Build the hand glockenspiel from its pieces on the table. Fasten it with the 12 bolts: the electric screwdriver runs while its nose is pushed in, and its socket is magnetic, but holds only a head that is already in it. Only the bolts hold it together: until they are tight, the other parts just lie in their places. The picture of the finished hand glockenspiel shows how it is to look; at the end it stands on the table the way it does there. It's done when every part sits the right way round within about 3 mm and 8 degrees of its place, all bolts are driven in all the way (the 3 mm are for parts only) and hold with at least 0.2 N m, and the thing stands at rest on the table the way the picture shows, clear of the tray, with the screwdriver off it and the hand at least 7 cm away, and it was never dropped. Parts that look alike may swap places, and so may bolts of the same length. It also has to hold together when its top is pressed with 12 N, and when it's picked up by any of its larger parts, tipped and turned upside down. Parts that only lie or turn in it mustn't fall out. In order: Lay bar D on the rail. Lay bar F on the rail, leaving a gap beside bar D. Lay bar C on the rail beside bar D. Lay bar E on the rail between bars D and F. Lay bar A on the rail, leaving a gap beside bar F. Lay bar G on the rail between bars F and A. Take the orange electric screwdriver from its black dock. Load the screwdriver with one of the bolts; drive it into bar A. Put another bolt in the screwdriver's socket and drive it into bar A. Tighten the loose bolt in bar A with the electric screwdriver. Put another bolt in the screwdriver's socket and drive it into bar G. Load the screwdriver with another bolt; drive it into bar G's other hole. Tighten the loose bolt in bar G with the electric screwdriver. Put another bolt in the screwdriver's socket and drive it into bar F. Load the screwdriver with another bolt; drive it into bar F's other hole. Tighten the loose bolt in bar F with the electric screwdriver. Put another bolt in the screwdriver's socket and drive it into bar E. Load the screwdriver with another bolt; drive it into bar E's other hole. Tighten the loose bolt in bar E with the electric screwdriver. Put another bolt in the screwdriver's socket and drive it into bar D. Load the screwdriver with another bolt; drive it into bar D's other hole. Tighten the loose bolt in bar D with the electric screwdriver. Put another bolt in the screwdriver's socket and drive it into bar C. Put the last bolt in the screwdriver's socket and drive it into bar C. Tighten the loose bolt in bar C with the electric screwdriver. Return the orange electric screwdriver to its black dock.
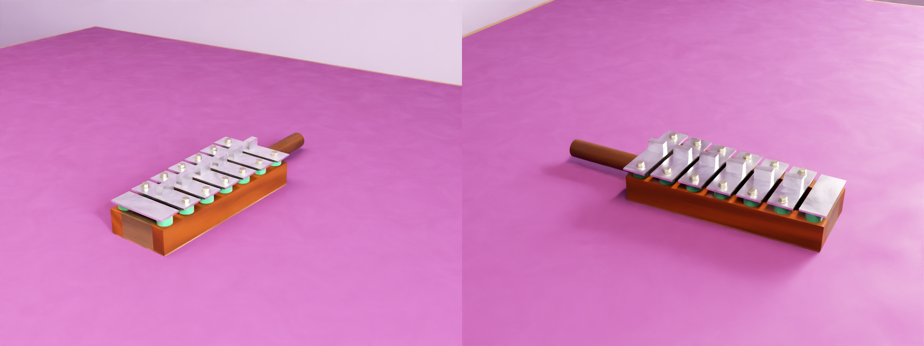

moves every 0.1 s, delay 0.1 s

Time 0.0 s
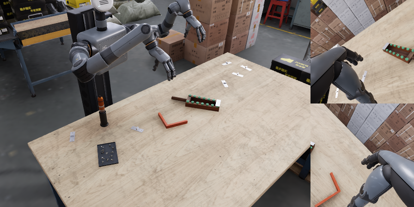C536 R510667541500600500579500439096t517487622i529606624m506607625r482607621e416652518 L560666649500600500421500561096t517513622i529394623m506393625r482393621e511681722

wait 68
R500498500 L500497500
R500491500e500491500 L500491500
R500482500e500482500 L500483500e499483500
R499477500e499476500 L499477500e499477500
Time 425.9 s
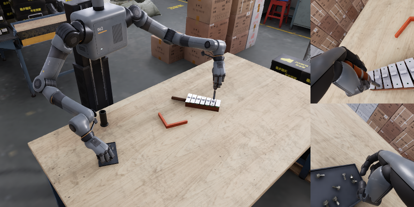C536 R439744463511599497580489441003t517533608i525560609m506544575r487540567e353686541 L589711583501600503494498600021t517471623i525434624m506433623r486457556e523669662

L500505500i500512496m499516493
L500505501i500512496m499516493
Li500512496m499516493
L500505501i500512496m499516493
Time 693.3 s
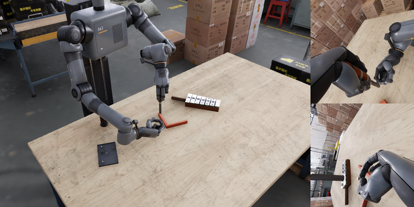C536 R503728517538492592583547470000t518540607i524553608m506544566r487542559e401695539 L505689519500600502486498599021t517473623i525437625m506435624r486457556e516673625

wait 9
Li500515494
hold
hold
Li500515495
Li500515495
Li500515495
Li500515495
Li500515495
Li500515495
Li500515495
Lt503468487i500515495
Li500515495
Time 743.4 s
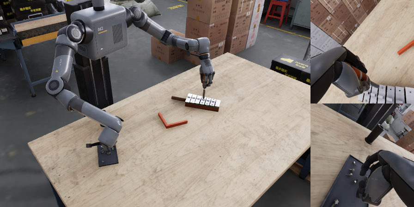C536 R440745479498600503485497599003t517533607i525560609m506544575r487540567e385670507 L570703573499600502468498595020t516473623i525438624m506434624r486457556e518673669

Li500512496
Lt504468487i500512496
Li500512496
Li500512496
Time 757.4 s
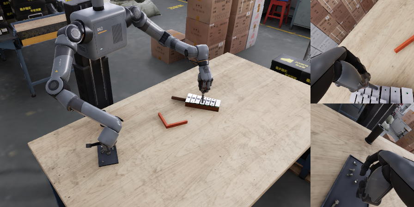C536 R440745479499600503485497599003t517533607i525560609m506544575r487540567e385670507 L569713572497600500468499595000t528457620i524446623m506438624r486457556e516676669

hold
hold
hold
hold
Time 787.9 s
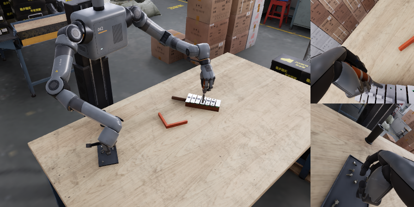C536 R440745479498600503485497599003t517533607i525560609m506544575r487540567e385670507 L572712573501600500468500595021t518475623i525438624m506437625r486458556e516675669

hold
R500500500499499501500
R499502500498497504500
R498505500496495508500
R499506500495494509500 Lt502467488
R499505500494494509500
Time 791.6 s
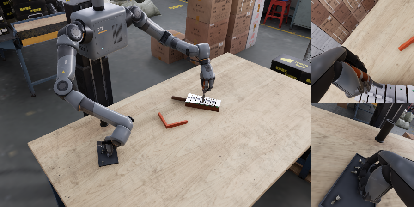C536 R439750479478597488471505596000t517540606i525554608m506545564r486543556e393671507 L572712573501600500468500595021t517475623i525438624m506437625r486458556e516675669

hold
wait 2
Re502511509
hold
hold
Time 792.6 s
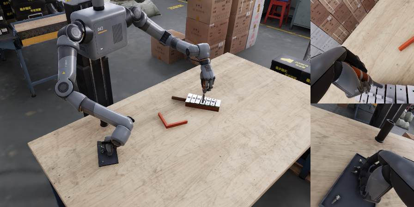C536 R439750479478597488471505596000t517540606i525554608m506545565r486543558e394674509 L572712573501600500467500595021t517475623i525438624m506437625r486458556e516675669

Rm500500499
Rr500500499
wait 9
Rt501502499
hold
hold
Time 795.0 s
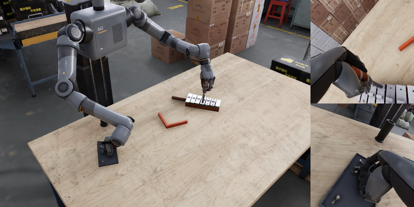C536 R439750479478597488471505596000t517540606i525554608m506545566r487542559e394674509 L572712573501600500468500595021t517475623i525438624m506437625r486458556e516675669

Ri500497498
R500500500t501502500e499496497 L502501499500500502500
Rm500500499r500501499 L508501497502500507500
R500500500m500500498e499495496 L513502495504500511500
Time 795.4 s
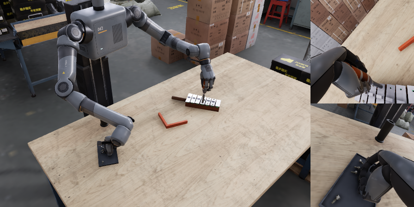C536 R439750479478597488471505596000t518540606i525554608m506545566r487542559e394673509 L573712573498600501468499595021t517475623i525438624m506437625r486458556e518674667

R501499500r500501498 L516503494505500514500
L518503494505500515500
R501497500 L519504494506500515500i499515495
R501492500e496493494 L519505494506500514500m500516493
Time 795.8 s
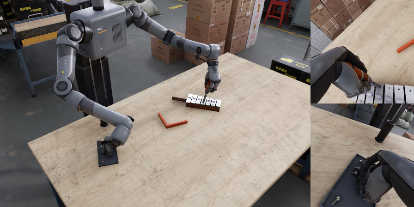C536 R439749479479597488471505596000t518540607i525554608m506545564r486543557e393672508 L578712570477597508470485594021t518476624i525438624m506438624r486458556e525668653

R501486500499501501500e493487490 L517506495505499514500
R503479500499503502500e493484489 L515506496505499513500
R507472503498507503500e495480487 L512504497504500509500
R511466505496512505500e497475486 L506502498502500506500
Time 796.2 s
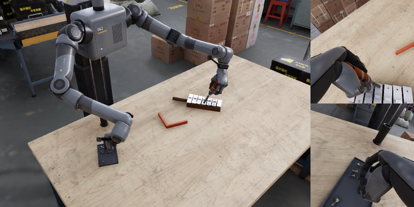C536 R440742479476596487474506596000t518540607i525554608m506545564r486543556e390665503 L585714568458590515473473592021t517476624i525439624m506437624r486458556e529659636

R514460507495517507500e501472486 L501498500501500503500m500517492
R516455509495520508500e505470486 L499495501
R518453509495521509500t500502499 L497491502499500496500
R519454508496521511500e512474491 L495487502499500495500
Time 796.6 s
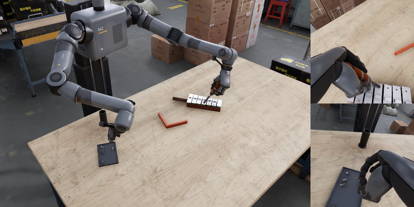C536 R446724482463592487498513599000t518540607i525554608m506545564r486543556e391653497 L585713568455588515474471592021t516476624i525439624m506437624r486458556e530658636

R521457509498523512500 L494485501499500497500
R523462508499525513500i500496497e520477494 L493484496499501498500
R523472508500527514500 L484485489499501497500t505466487
R523479507501527515500e522491500 L473485482498502496500
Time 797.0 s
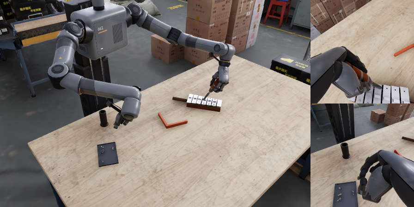C536 R455706486444583501530520593000t517540606i525554608m506545564r486543556e399644495 L582707568460591514473474593021t516476624i525439624m506437624r486458556e529661642

R522487508502527515500i500496498 L463486479498503495500
R522491508502527514500 L459486476498503494500
R521495508502527514500 L458487474498503494500
R521497507503526514500 L457487473497503494500
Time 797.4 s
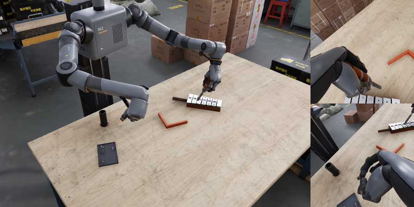C536 R465700491433568529560528575000t517540606i525554608m506545564r486543556e408644496 L567701558469594513475479594021t516476623i525439625m506437624r486458556e526667647

R521500508505526513500 L457487473497503494500
R520502509507527511500 L457487474497503495500
R518504508509527510500 L456487474497503495500
R518506507511526509500e499507502 L455486474497503494500
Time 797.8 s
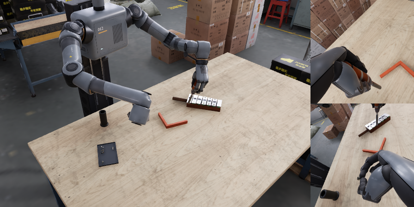C536 R474699495439551561579536549000t517540606i525554608m506545564r486543556e411647498 L548696546478597510477485596021t517476623i525439625m506437624r486458556e523671645

R518508507512527507500 L456486474497503494500
R518511508512527507500 L457487474497503494500
R517515509513527507500 L457487474497503494500
R517518509513527506500 L456486474496503494500
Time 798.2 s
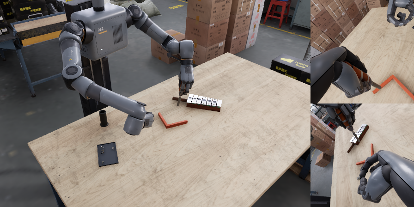C536 R483703500465531588589540522000t517540606i525554608m506545564r486543556e408652498 L529691534488599506481491598021t517476623i525439625m506437624r486458556e521673637

R517524510513527505500 L456487475496503494500
R517529511513527504500 L459489477497503495500
R516537511514527502500 L464492479497503495500
R516540512513527500500e485535519 L471497483497502496500
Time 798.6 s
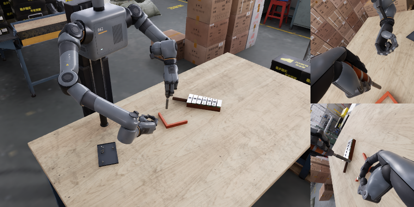C536 R492713504501510599589546494000t517540606i525553608m506545564r486543556e401663502 L511686523497600502485498599021t517476623i525439625m506437624r486458556e518673627

R515538513512524499500 L484505491
R514530515509520498500e489532523 L495510498i499515494
R514518519506514498500t501502500r500500501
R512506521503508498500m500500501 L500501501
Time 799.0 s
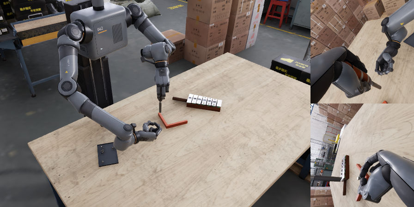C536 R500728510533493594584547474000t517540607i525553608m506545564r486543556e396676511 L505688519500600500486500599021t517476623i525439624m506437624r486458556e516673626

R509499519m500500502r500499502
R505497514 L499499500500500499500
hold
hold
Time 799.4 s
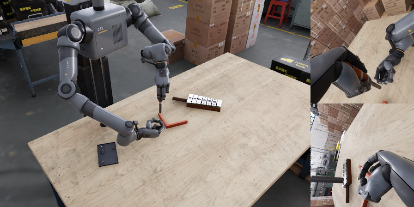C536 R504727517537491592584546471000t517540607i525553608m506545566r487542558e394677512 L505688519500600500486500599021t517476623i525439624m506437624r486458556e516673626

hold
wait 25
Lt505466487
hold
hold
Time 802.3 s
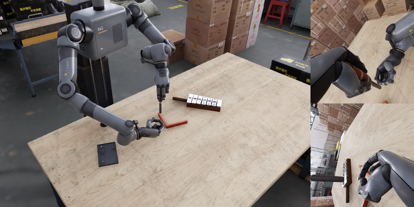C536 R504727517537491592584546471000t517540607i525553608m506545566r487542558e394677512 L505688519500600500486500599021t517476623i525439624m506437624r486458556e516673626

hold
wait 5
Rt502502499
L499500499m500517493
L498504496
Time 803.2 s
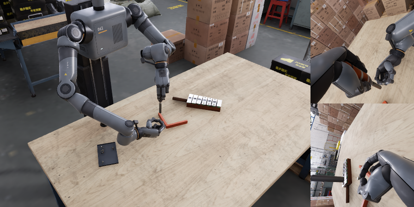C536 R504727517537491592584546471000t518540607i525553608m506545566r487542558e394677512 L505688519500600500486500599021t517476623i525439624m506437624r486458556e516673626

L496507493
L496508491
L496509491500500501500t503467487
L497509495
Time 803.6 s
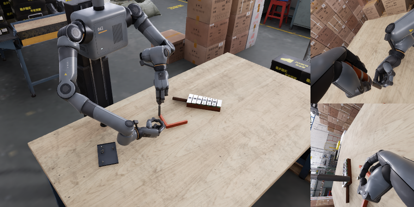C536 R504727517537491592584546471000t518540607i525553608m506545566r487542558e394677512 L504692516500600500486500599021t518476624i525439624m506437625r486458556e515674623

L498508498
R500499501 L499505500m500517492
L500503500
L501501500
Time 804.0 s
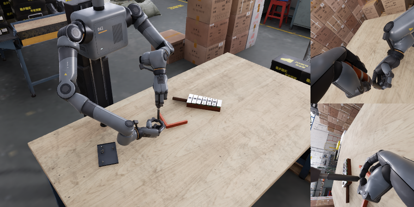C536 R504727517537491592584546471000t518540607i525553608m506545566r487542558e394677512 L503695514499600500486500599021t517476623i525439624m506437625r486458556e514675623

L502501500
L502500501
L500499503
L498499503
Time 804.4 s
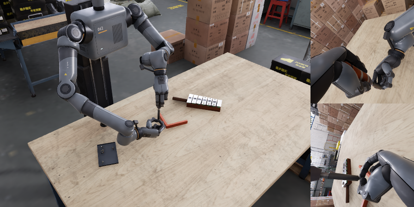C536 R504727517537491592584546471000t518540607i525553608m506545566r487542558e394677512 L504695515499600500486500599021t517476623i525439624m506437625r486458556e514675624

Rt501503499 L497499502
L497500500t504467488
L498500498
L500500497
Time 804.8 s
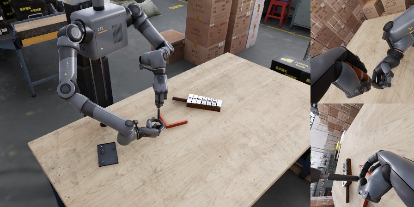C536 R504727517537491592584546471000t518540607i525553608m506545566r487542558e394677512 L503695515500600500486500599021t517476623i525439624m506437625r486458556e514675624

L501499498
L502499500
L502499501
L501499502
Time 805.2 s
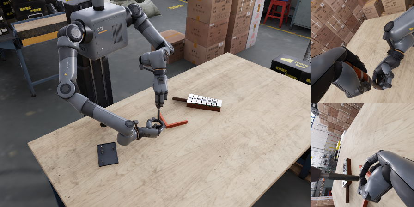C536 R504727517537491592584546471000t518540607i525554608m506545566r487542558e394677512 L503695514499600500486500599021t517476623i525439624m506437625r486458556e514675623

L499499502500502500500
L499499501500509499500
L499500501500518499500
L499500501500525500500
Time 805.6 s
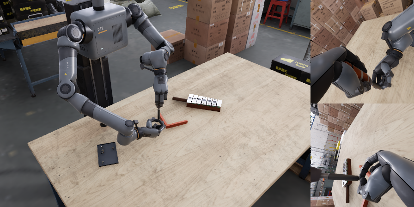C536 R504727517537491592584546471000t518540607i525553608m506545566r487542558e394677512 L503695515500600500495500600021t517476623i525439624m506437625r486458556e515673624

L499499501501530501500
L499499501500532500500
L499499500500532500500
L499499501500530500500
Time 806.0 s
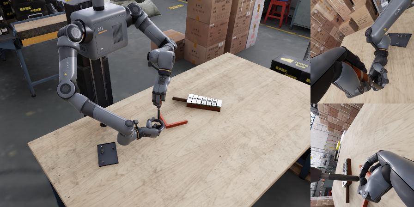C536 R504727517537491592584546471000t518540607i525553608m506545566r487542558e394677512 L503696515501600501539499592021t517476623i525439624m506437625r486458556e519667622

L499498501500521501500t503467488
L500498500500499501500
L500498499500480500500
L500499500500469500500
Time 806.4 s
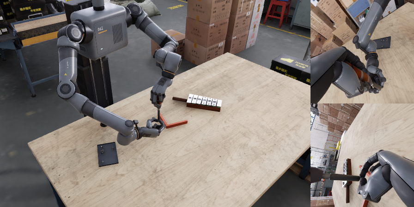C536 R504727517537491592584546471000t518540607i525554608m506545566r487542558e394677512 L503696515500600501552499585021t517476623i525439624m506437625r486458556e520667621

L500500500500464500500
L500500500500463499500
L500500499500464499500
L500501499500466500500
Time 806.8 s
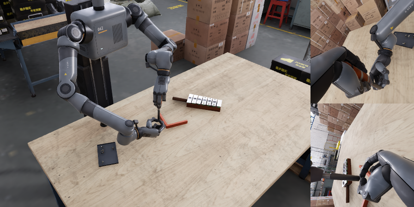C536 R504727517537491592584546471000t518540607i525554608m506545566r487542558e394677512 L503696515500600501502499600021t517476623i525439624m506437625r486458556e516673624

L501501500500469500500
L500500500500477499500
L500500500500487499500
L500500500500501500500
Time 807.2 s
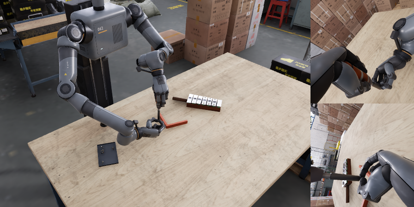C536 R504727517537491592584546471000t518540607i525554608m506545566r487542558e394677512 L503696514500600500463500593021t517476623i525439624m506437625r486458556e512676622

L500500501500511500500
Rt501502499 L500500502500514500500
L500500502500513500500
L499500502500510500500
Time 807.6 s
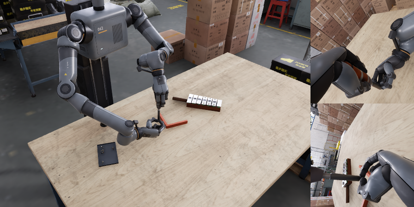C536 R504727517537491592584546471000t518540607i525554608m506545566r487542558e394677512 L504696515500600500477499597021t517476623i525439624m506437625r486458556e514674624

L498499501500507500500
L498499500500504500500
L499500499
L500500499
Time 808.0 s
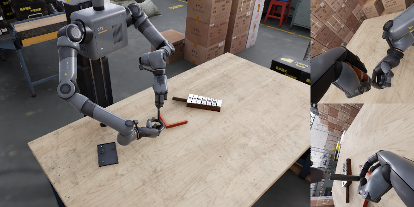C536 R504727517537491592584546471000t518540607i525554608m506545566r487542558e394677512 L503696515500600500486500599021t517476623i525439624m506437625r486458556e515674624

L501499499
L501499500
L500499501
hold
